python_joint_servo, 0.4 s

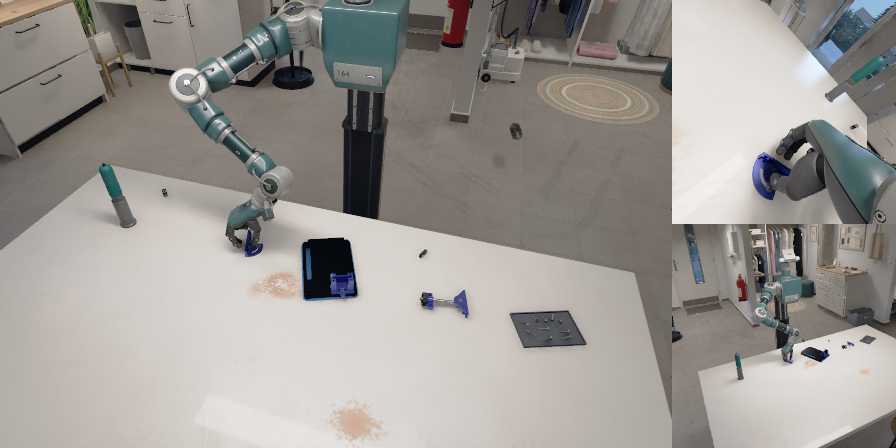R joints 69 40 -114 104 41 -91 152, 446 -207 26, 0 1 -100, 34 -94 0, 26, tips 15 26 125, 24 67 125, 6 68 125, -10 40 67, -21 39 60. Torso joints 763. Base. Camera 1220 302 886, -71 -22 -66, -30 95 0
arm.servo_j([1.196, 0.699, -1.995, 1.813, 0.723, -1.589, 2.644])
arm.gripper.move(0.026)
arm.move_thumb(0.015, 0.026, 0.125)
arm.move_index(0.024, 0.067, 0.125)
arm.move_middle(0.006, 0.068, 0.125)
arm.move_ring(-0.010, 0.040, 0.067)
arm.move_little(-0.021, 0.039, 0.060)
torso.move(0.763)
base.move(0.000, 0.000, 0.000)

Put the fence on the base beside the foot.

arm.servo_j([1.188, 0.696, -1.995, 1.803, 0.717, -1.584, 2.646])
arm.move_thumb(0.015, 0.027, 0.125)
arm.move_middle(0.006, 0.067, 0.125)
